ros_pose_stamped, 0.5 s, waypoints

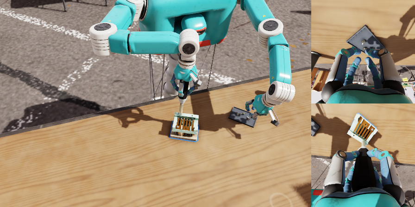R 458 -183 209, 0 0 -100, -63 -78 0, 27, tips 0 -20 123, 21 0 123, 0 20 122, -19 0 122. L 532 121 63, -41 -1 -91, 66 -69 -29, 19, tips 0 16 123, 16 0 123, 0 -17 123, -16 0 123. Base. Camera 1136 -525 922, -65 22 -72, 31 95 1
right_pose: {position: {x: 0.4584, y: -0.1833, z: 0.2086}, orientation: {x: -0.942, y: 0.335, z: -0.002, w: 0.001}}
right_gripper: {position: 0.0269}
right_thumb: {thumb_x: 0.0000, thumb_y: -0.0201, thumb_z: 0.1226}
right_index: {index_x: 0.0210, index_y: 0.0000, index_z: 0.1227}
right_middle: {middle_x: 0.0000, middle_y: 0.0202, middle_z: 0.1218}
right_ring: {ring_x: -0.0189, ring_y: 0.0000, ring_z: 0.1223}
left_pose: {position: {x: 0.5324, y: 0.1209, z: 0.0631}, orientation: {x: -0.899, y: -0.386, z: 0.192, w: 0.079}}
left_gripper: {position: 0.0192}
left_thumb: {thumb_x: 0.0000, thumb_y: 0.0161, thumb_z: 0.1230}
left_index: {index_x: 0.0161, index_y: 0.0000, index_z: 0.1232}
left_middle: {middle_x: 0.0000, middle_y: -0.0165, middle_z: 0.1233}
left_ring: {ring_x: -0.0164, ring_y: 0.0000, ring_z: 0.1231}
base: {forward: 0.0000, left: 0.0000, turn_left: 0.000}

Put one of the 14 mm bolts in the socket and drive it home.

right_pose: {position: {x: 0.4586, y: -0.1842, z: 0.2103}, orientation: {x: -0.942, y: 0.335, z: 0.000, w: -0.001}}
right_gripper: {position: 0.0123}
right_thumb: {thumb_x: 0.0010, thumb_y: 0.0029, thumb_z: 0.1096}
right_index: {index_x: -0.0120, index_y: -0.0060, index_z: 0.1007}
right_middle: {middle_x: 0.0060, middle_y: -0.0078, middle_z: 0.1048}
right_ring: {ring_x: 0.0091, ring_y: -0.0060, ring_z: 0.1044}
left_pose: {position: {x: 0.5329, y: 0.1205, z: 0.0631}, orientation: {x: -0.899, y: -0.385, z: 0.193, w: 0.079}}
left_gripper: {position: 0.0191}
left_index: {index_x: 0.0160, index_y: 0.0000, index_z: 0.1232}
left_middle: {middle_x: 0.0000, middle_y: -0.0164, middle_z: 0.1234}
left_ring: {ring_x: -0.0169, ring_y: 0.0000, ring_z: 0.1233}
